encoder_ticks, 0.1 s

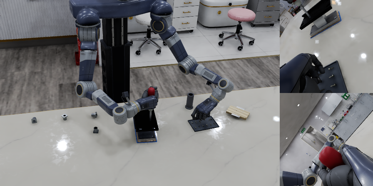R joints 23 29 -43 67 117 -87 -4, 400 32 238, -77 64 8, 64 76 10, 0, tips 35 62 104, 20 35 71, 6 36 68, -9 32 64, -22 31 61. L joints 46 39 -40 58 62 -97 -98, 480 288 27, 0 -4 -100, -6 100 -4, 24, tips 16 -19 106, 17 -74 108, 6 -43 74, -10 -41 66, -21 -39 60. Torso joints 592. Base. Camera 1615 -572 1149, -75 33 -57, 38 92 2
2306,2379,1558,2805,3375,1053,2007,0,35,62,104,20,35,71,6,36,68,-9,32,64,-22,31,61,2577,2494,1594,2711,2759,950,936,24,16,-19,106,17,-74,108,6,-43,74,-10,-41,66,-21,-39,60,592,0,0,2048

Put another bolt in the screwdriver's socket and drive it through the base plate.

2303,2376,1559,2791,3380,1051,2004,0,34,64,103,21,47,58,6,43,59,-10,41,55,-22,40,48,2575,2495,1594,2709,2759,950,936,12,17,-30,106,18,-62,108,6,-43,74,-10,-41,67,-21,-40,59,591,0,0,2048
